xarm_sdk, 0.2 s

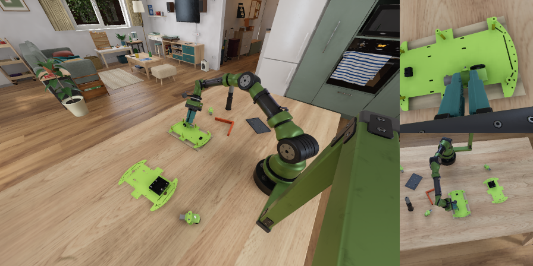R 531 -1 57, -13 58 -81, 99 7 -11, 13. Camera 37 439 553, 50 -54 -67, -73 -68 0
arm.set_servo_cartesian([530.7, -1.2, 57.5, -172.1, -35.5, 89.3])
arm.set_gripper_position(117)

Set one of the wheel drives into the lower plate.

arm.set_servo_cartesian([531.4, -2.2, 55.2, -171.9, -37.4, 88.8])
arm.set_gripper_position(0)
